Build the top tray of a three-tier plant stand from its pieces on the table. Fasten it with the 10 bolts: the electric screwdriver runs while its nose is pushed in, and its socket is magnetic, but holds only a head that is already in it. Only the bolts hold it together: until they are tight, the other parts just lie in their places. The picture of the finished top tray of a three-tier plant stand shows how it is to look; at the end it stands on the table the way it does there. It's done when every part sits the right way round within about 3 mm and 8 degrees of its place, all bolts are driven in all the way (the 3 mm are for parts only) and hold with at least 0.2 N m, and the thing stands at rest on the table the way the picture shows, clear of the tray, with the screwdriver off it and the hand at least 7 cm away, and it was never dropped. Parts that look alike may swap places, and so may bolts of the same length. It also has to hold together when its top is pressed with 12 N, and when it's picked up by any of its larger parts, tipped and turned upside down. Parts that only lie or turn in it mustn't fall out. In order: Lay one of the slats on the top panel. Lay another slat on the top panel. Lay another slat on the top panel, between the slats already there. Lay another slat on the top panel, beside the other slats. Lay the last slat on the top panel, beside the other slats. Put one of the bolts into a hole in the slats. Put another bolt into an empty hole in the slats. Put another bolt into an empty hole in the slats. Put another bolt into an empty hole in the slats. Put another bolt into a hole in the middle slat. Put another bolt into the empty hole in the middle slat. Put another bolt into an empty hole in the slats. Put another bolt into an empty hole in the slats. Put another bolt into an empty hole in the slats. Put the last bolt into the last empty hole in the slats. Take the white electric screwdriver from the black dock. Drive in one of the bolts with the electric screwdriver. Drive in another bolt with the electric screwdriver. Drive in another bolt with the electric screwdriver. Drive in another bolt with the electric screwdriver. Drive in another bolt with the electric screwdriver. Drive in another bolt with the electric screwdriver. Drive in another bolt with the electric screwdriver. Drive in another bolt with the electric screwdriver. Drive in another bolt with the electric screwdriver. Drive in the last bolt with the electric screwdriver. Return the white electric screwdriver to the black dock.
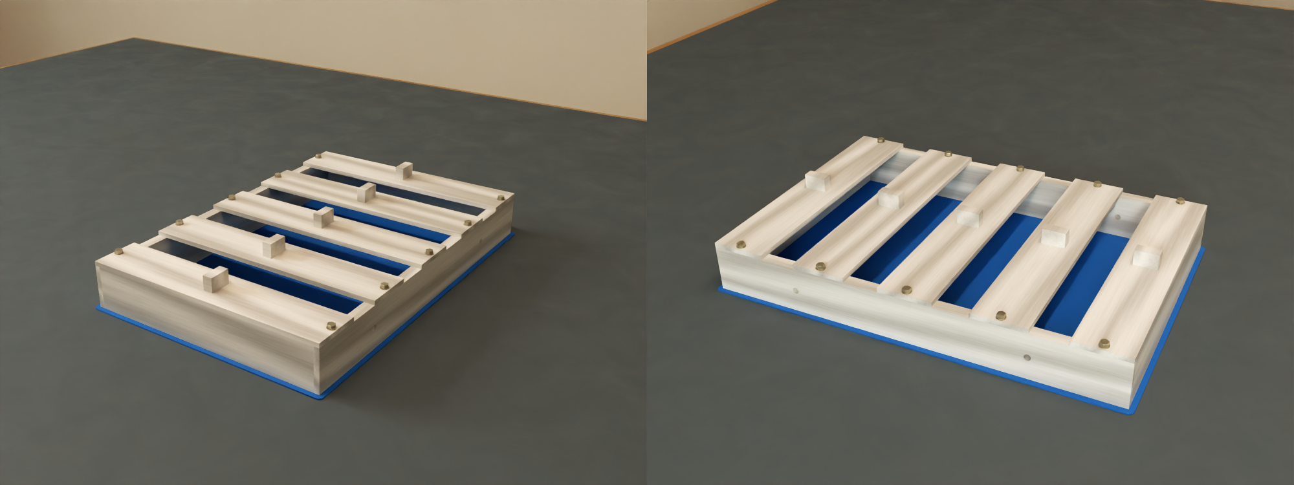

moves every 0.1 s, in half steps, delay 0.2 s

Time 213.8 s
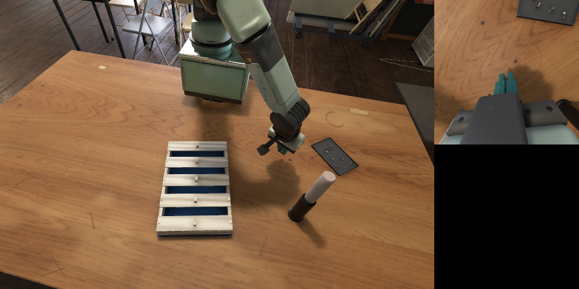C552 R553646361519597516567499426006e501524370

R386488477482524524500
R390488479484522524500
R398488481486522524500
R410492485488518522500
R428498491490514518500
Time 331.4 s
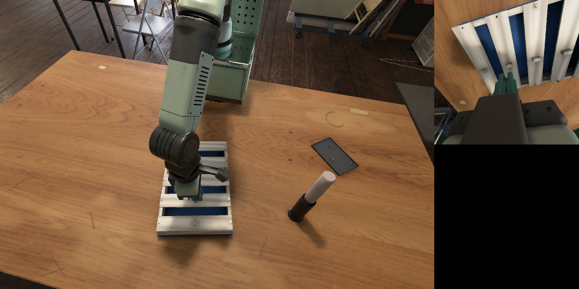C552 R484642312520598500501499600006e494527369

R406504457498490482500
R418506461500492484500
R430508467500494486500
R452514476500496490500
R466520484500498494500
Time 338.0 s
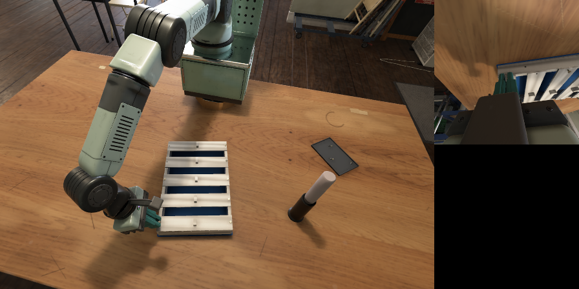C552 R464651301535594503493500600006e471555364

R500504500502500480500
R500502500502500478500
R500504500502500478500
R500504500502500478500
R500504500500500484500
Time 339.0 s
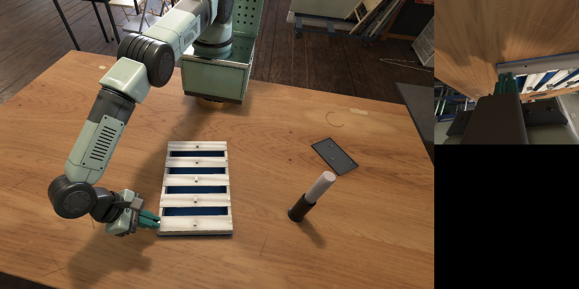C552 R464652301555583504493500600006e462571367

hold
R500500500500500500514
R500500500500500500505
hold
hold
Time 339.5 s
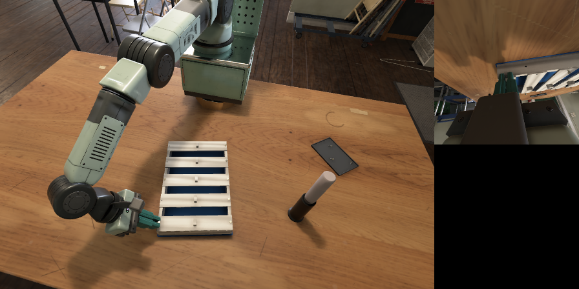C552 R464652301555583504493500600010e462571366

hold
hold
hold
hold
hold
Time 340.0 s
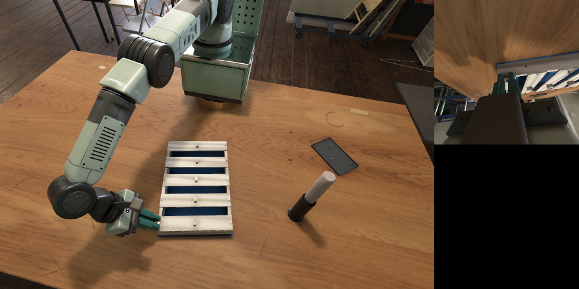C552 R464652301555583504493500600011e462571366

hold
hold
hold
hold
hold
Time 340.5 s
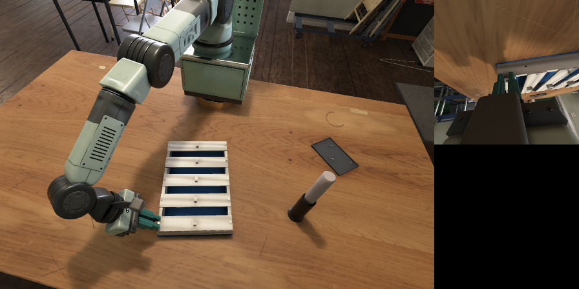C552 R464652301555583504493500600011e462571367

hold
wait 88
R500494500
R502484500
R514472506500500504500
R530466514500502506500
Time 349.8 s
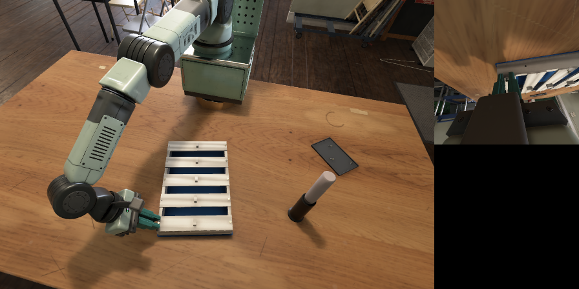C552 R464650301555583504493500600011e462569366

R554464526500504510500
R572470537500506514500
R588470545498506518500
R592472549500508520500
R592474549502508518500e586404517
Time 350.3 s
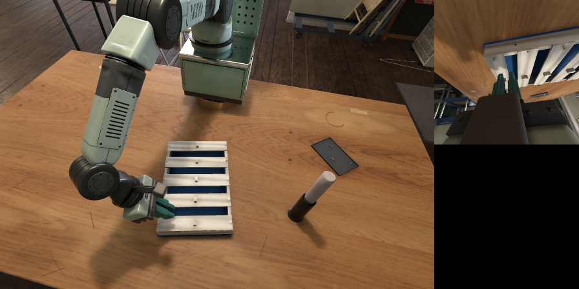C552 R481642309545589501497501600011e473540367

R596474549502506518500
R592476549500506518500
R594474547500506520500
R592476547502508520500
R596478547502508518500
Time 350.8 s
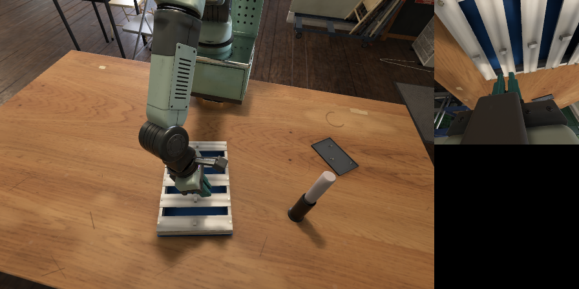C552 R502636320532595498503501600011e494518373

R594484549502508518500
R596488549502506520500
R594492549502506520500
R598492551502508520500
R596496551504508518500
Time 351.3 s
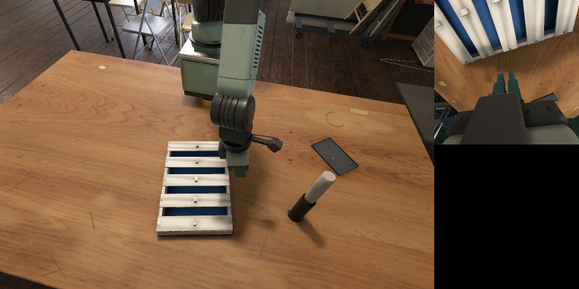C552 R526632333515599498509501600011e520509383

R598498551504508518500
R596504549504508520500
R596508549502506520500
R598514551502506520500
R594518551504508518500
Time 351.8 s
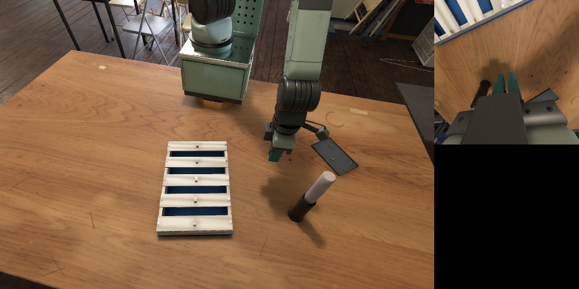C552 R551632346498600500516500599011e546510398

R594520551504508518500
R592522551504508518500
R596526553504508518500
R594526551504508518500
R590526549504506518500
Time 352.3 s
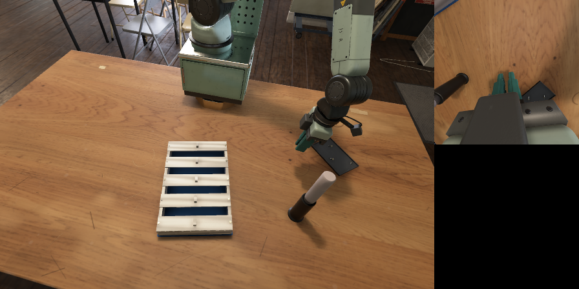C552 R578638361481598504523500597011e568522412

R594528551506506518500
R594528551506508518500
R594528549506508516500
R582526541504506514500
R572524537504504512500
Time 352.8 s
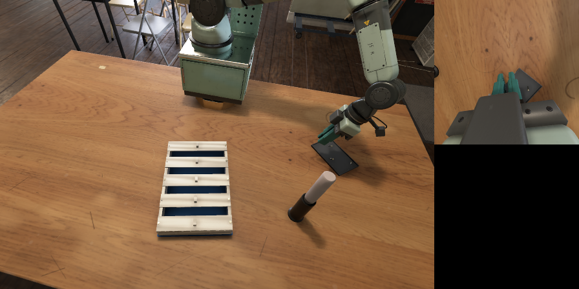C552 R599644372467594510529500596011e580540421

R556522530504504510500
R540522522504504508500
R520520510
R508518504
R502510500
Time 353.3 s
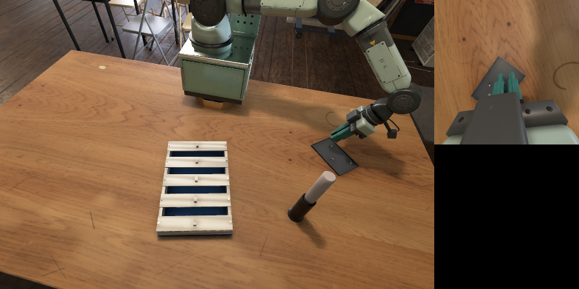C552 R612650379460591513532500595011e584556420

hold
hold
hold
hold
hold
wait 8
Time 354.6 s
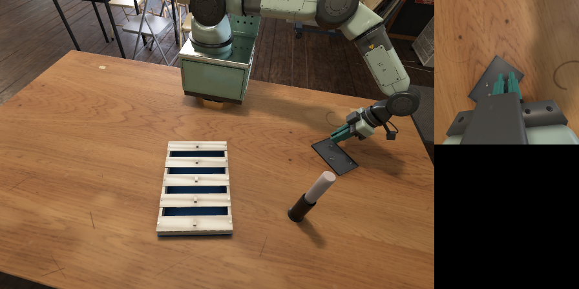C552 R612651379460591514532500595011e584557420

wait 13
R500502500
R500506500500500502500
R500514498502500504500
R502524498502500508500
R502534498504500512500
R500534500504498510500
R498528500502500506500
